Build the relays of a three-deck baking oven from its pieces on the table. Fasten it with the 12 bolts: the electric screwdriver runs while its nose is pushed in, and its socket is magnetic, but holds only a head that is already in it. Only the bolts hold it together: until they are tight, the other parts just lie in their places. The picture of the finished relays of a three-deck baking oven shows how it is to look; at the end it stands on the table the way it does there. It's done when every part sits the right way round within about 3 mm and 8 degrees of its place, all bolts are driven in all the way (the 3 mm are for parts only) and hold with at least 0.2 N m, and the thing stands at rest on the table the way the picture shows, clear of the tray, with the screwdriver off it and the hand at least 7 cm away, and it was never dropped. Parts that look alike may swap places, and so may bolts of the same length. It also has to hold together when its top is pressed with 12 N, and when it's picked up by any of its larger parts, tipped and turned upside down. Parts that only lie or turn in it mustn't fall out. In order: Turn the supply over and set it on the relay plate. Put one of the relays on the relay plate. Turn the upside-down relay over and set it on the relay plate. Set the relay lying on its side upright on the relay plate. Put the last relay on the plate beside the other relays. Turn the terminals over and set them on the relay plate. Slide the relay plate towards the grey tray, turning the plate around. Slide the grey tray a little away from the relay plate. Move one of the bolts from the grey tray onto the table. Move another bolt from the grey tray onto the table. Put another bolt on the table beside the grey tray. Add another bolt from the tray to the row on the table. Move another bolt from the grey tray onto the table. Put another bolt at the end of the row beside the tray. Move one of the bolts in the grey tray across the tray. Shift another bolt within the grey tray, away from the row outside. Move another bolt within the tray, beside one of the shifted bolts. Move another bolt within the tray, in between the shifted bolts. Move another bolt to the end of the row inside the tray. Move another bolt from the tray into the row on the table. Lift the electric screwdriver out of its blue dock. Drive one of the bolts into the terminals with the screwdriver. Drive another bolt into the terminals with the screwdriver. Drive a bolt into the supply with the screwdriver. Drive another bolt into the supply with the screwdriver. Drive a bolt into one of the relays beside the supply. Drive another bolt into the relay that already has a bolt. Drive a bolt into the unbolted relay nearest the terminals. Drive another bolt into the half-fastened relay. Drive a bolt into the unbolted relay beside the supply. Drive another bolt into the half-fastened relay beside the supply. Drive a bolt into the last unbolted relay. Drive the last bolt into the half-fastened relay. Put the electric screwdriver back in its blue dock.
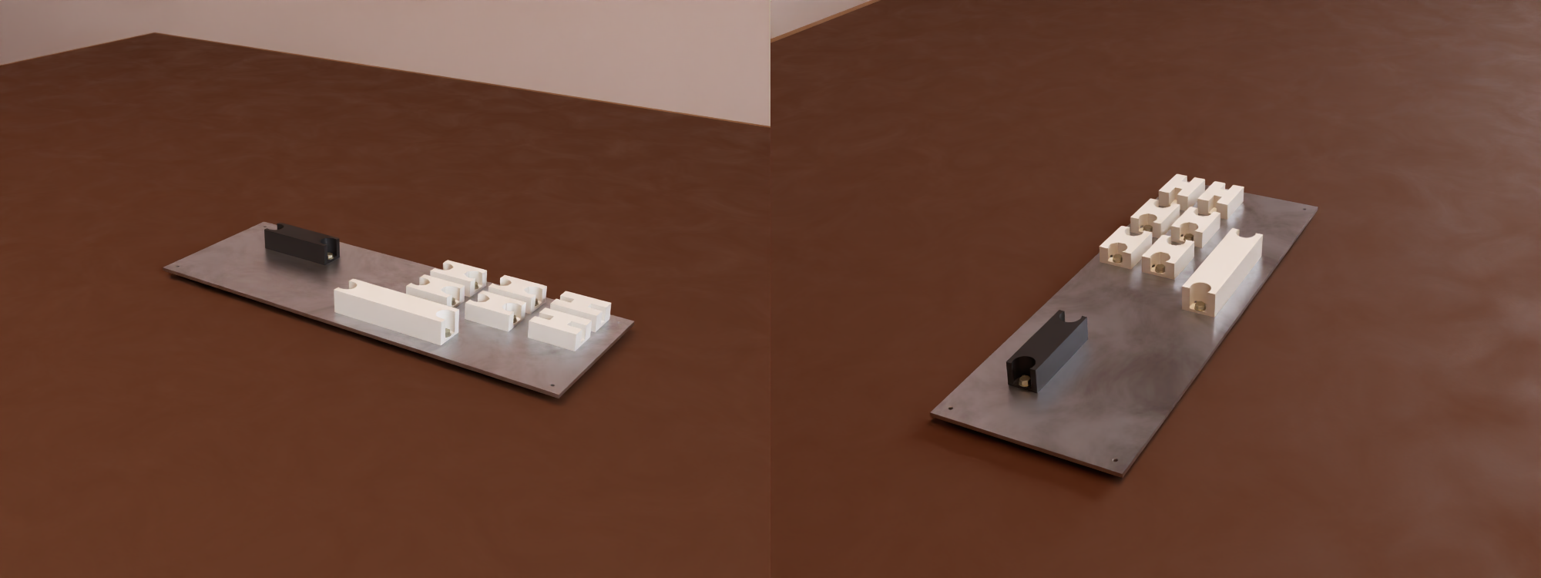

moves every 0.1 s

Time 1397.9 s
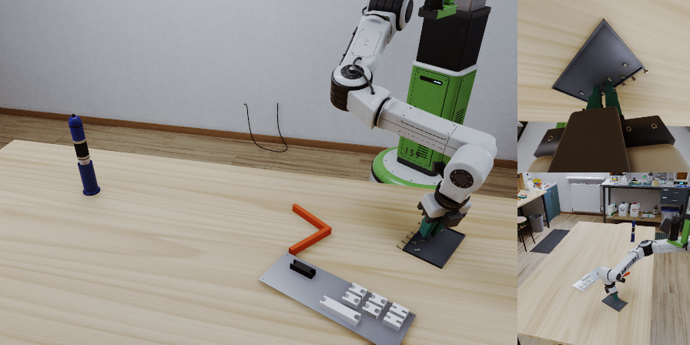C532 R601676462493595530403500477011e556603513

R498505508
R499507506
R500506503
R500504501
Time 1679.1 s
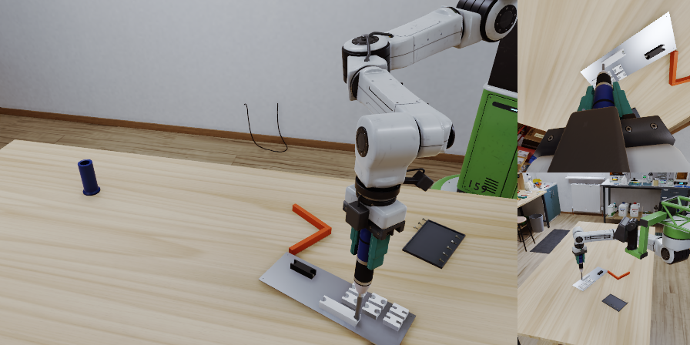C532 R547637398501600500449501586033e557577484

R501503501
R500503500
R500504500
R501505501
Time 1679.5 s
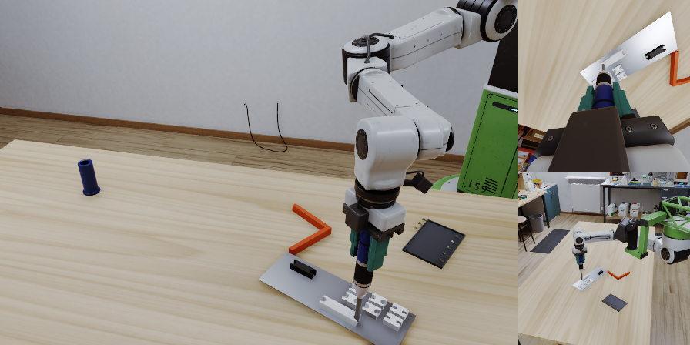C532 R547639398501600500449501586033e557578484

R501505501
hold
R500504500
hold
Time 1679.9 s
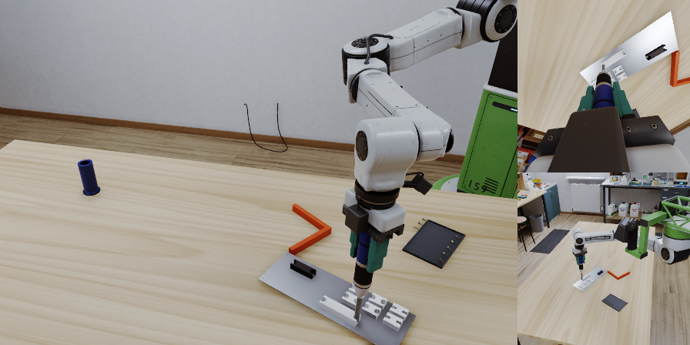C532 R547639398501600499449501586033e557578484

hold
R501504501
hold
hold
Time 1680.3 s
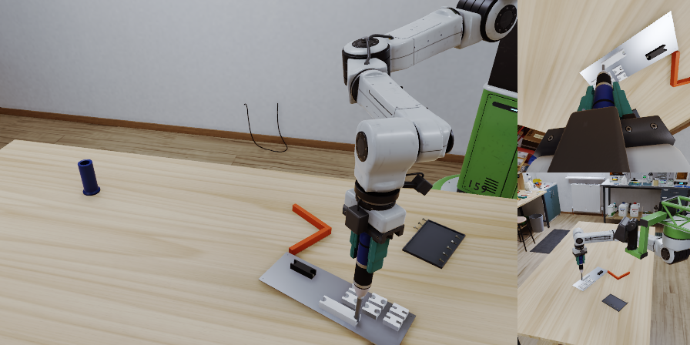C532 R547639398501600499449501586033e557578484

hold
hold
hold
hold
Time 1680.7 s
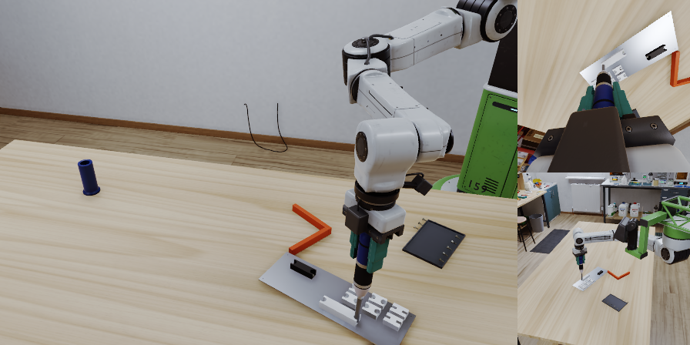C532 R547639398501600500449501586033e557578484

R500504500
hold
hold
hold
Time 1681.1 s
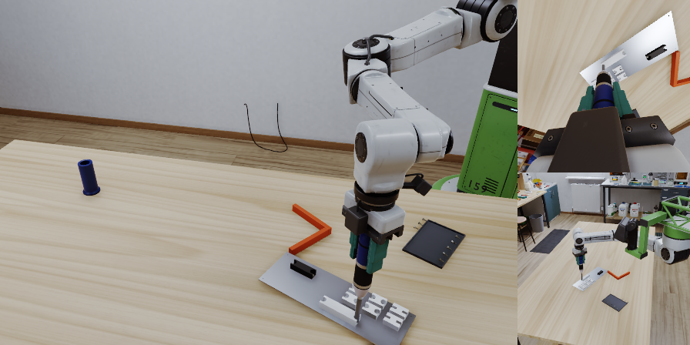C532 R547640398501600500449501586033e557578483

hold
hold
hold
hold
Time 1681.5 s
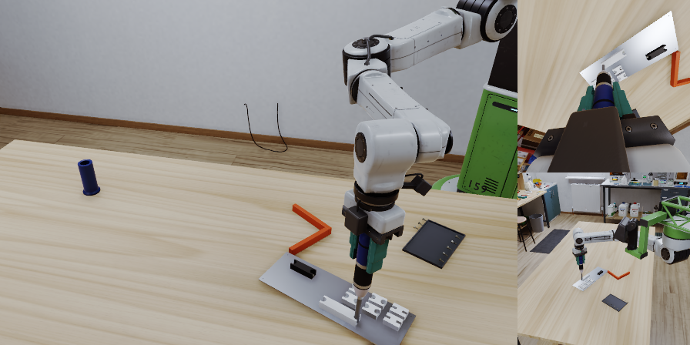C532 R547640398501600500449501586033e557579483

hold
hold
R500504500
hold
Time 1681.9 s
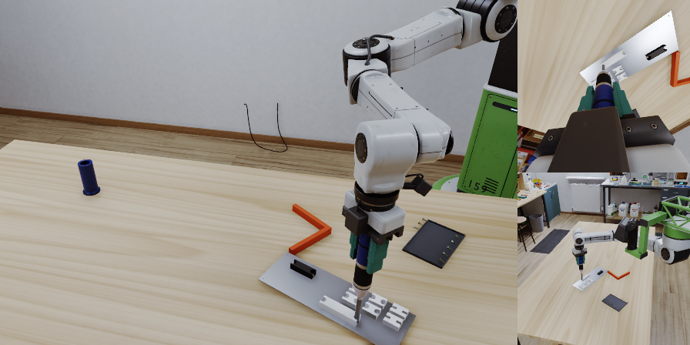C532 R547640398501600500449500586033e557579483

hold
R501503501500500500500
hold
hold
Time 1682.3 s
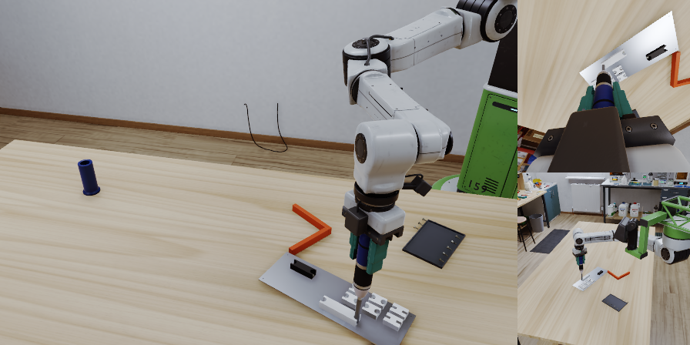C532 R547640398501600500448501586033e557579484

R500504500
hold
hold
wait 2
R501504501
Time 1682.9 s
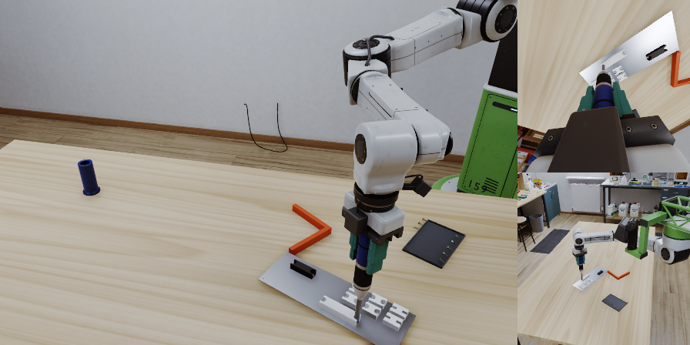C532 R547640398501600500449501586033e557579483

hold
hold
hold
hold
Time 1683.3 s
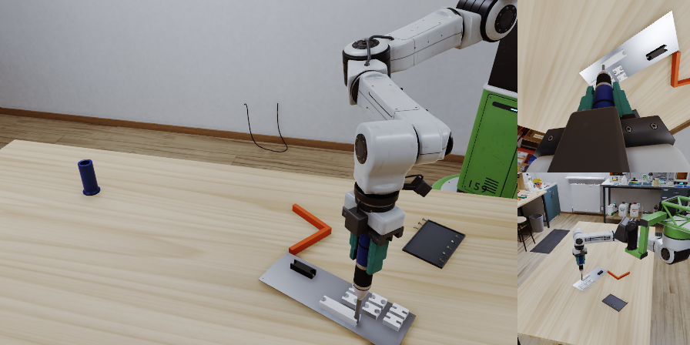C532 R547640398501600500449501586033e557579484

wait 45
R502503499501500501500
R504502498502500502500
R506502496503500504500
R509501494505500506500
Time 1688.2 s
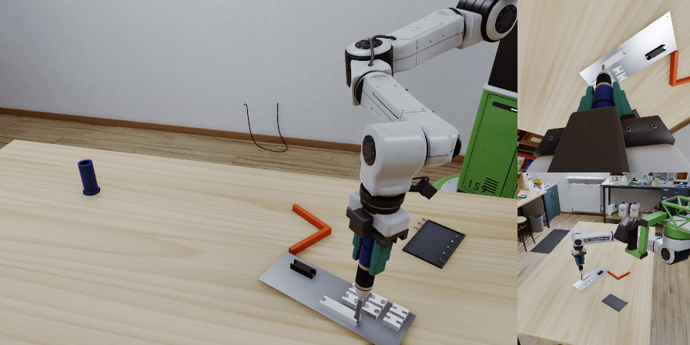C532 R549640397497600502449497586033e559578481

R512501492506500508500
R514502491507500509500
R514503490507500510500
R514504490507500510500e522496474
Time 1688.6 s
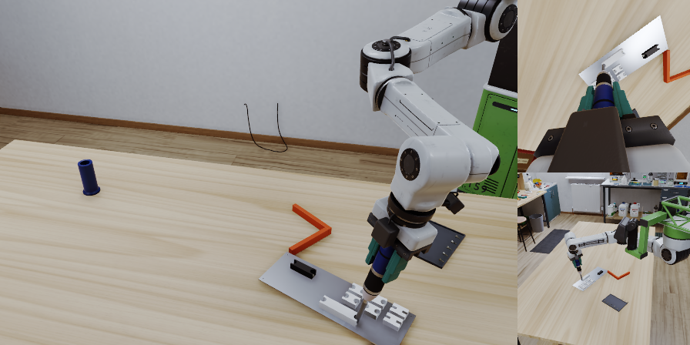C532 R554640393484598512450481585033e565576472

R514505490508500510500
R513506491508500510500
R513507491507500510500
R512507492507501509500
